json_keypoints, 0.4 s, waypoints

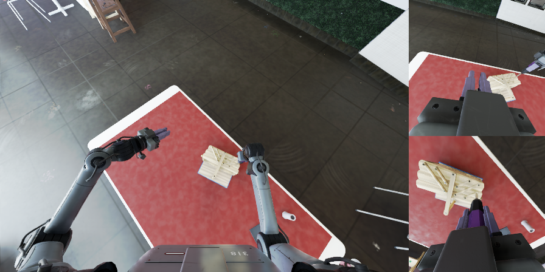R 379 -228 314, 0 0 -100, 7 -100 0, 31. L 480 190 504, 60 -60 -53, -71 -71 0, 13. Base. Head 0 69. Camera 216 0 1125, 36 0 -93, 0 -100 0
{"right": {"points": [378.5, -227.8, 433.7, 376.8, -202.7, 313.6, 380.4, -254.0, 313.8]}, "left": {"points": [408.0, 262.0, 566.9, 468.3, 178.2, 503.6, 491.8, 201.6, 503.6]}, "base": [0.0, 0.0, 0.000], "head": [-0.001, 1.200]}

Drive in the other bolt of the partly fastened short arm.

{"right": {"points": [378.6, -227.8, 432.3, 377.2, -207.7, 312.3, 380.2, -249.1, 312.4]}, "left": {"points": [408.1, 261.9, 567.0, 468.5, 178.1, 503.7, 492.0, 201.6, 503.7]}, "base": [-0.1, -0.1, 0.000], "head": [0.001, 1.199]}
